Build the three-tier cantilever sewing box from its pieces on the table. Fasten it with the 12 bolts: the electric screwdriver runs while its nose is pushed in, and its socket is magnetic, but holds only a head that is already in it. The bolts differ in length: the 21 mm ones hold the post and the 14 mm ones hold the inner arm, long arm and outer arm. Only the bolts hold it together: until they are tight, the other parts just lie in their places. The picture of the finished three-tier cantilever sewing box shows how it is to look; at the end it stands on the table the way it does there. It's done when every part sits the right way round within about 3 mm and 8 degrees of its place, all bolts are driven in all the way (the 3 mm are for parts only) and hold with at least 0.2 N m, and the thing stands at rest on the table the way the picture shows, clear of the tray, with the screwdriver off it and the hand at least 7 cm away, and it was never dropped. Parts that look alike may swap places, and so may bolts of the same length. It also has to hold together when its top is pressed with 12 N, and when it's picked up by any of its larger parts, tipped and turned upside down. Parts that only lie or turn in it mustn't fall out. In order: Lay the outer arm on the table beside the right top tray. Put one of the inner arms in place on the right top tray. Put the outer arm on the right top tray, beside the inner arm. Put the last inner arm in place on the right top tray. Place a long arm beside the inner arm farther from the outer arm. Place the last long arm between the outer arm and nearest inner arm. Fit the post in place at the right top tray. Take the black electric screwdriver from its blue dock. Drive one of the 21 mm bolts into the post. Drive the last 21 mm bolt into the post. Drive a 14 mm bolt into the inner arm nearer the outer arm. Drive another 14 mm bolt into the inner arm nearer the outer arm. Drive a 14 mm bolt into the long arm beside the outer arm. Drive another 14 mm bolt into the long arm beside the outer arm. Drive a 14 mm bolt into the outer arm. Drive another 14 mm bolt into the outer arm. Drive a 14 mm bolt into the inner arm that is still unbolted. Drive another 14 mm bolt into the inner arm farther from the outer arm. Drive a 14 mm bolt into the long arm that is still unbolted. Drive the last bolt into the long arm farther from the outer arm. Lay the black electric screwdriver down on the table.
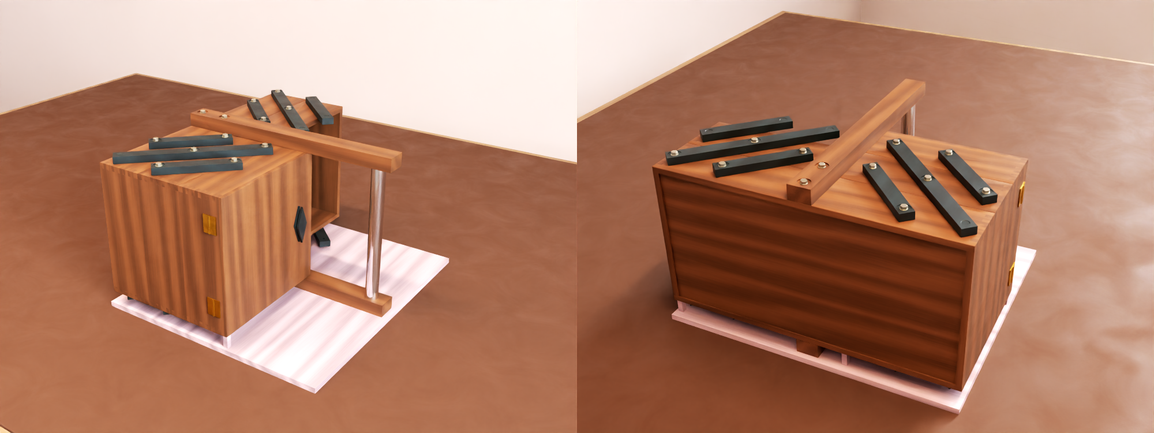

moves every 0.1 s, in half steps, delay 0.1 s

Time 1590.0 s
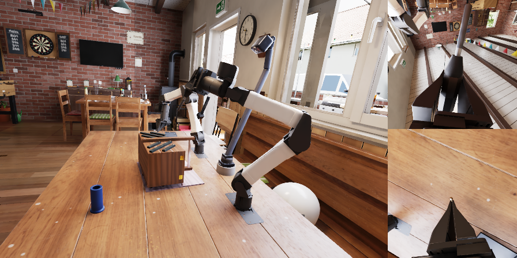C514 R440595601489595469415506551001 L491509474439482577426479436034

R480444337473468513500
R488442338473468513500
R494440339473468513500
R498440341473468513500 L517436490
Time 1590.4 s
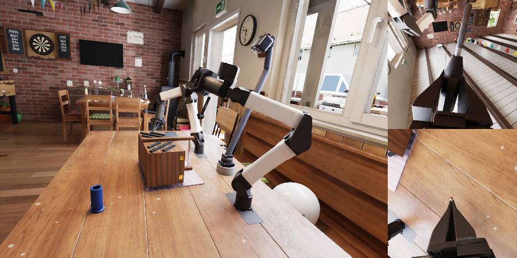C514 R437589580490590459406505534001 L491509474439483578426478437034

R493436345474468519500
R487430350473466525500
R489424352473466527500
R494422355473466527500
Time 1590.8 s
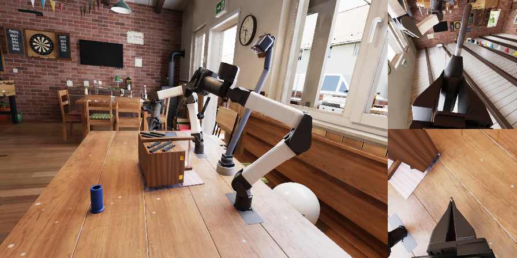C514 R436583559492585448401500516001 L491509474439483578426478437034

R502420356471466527500
R510414358471464527500
R518408359469464527500
R526406360467462527500
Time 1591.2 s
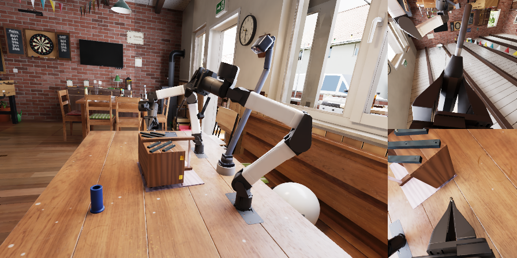C514 R438576539497578438400494497001 L491509474439483578426478437034

R534406359465462527500
R543408356465462525500
R550408358464462522500
R556406363464460520500
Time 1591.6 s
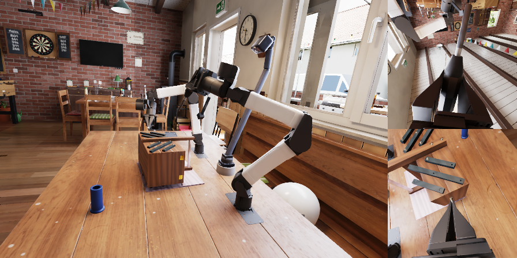C514 R445568519505570429403486479001 L491509474439483578426478437034

R560412367462460516500
R559422371463460512500
R567428376463460508500
R572430381463458504500
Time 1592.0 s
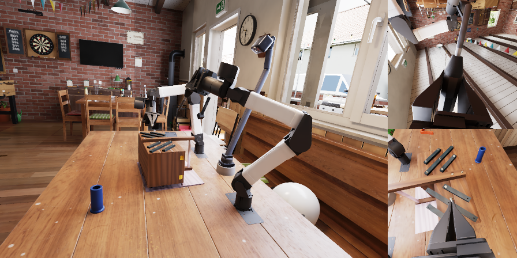C514 R455560501517561423410477462001 L491509474439483578426478437034

R580430387466458503500
R587430394466458501500
R594428403468458501500
R599426413470460499500
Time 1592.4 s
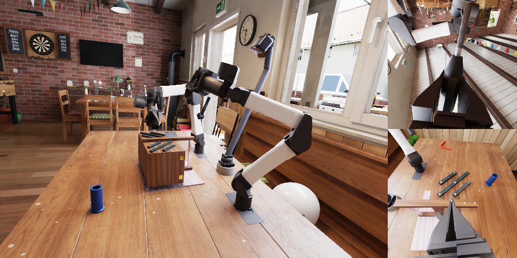C514 R468552487532551421421469448001 L491509474439483578426478437034

R599420432472464499500
R595416451478472498500
R573426469486482499500
R548436483494492503500
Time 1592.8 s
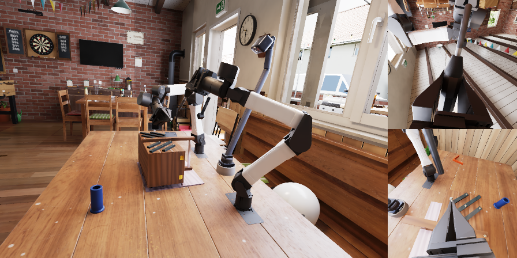C514 R481545478545545423430465438001 L491509474439483578426478437034

R531436493
R522440498495500508500
R518452504
hold
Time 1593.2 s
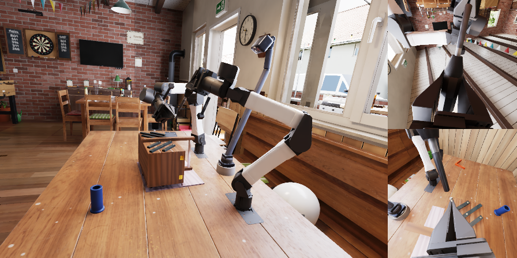C514 R484539476546544423432462438001 L491509474439483578426478437034

hold
hold
hold
hold
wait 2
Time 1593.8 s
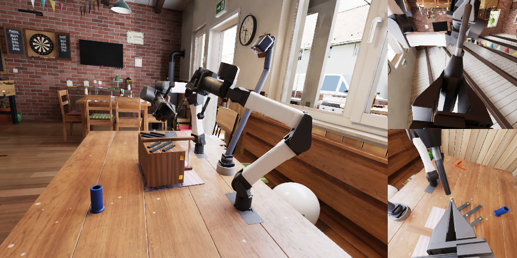C514 R485538476546544423431462438001 L491509474439483577426478437034

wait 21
R510480505498502504500 L515436489
R508482505496500500500 L507440491507496527500
R508484505494496497500 L499444490508494523500
R508484505494496495500 L495448491508494521500
R510484503492496495500 L491452491508494519500
R512478503490494495500 L487460491506494517500
R514472503490494495500 L487466491507494515500
R516470506488492495500 L489468491505494513500
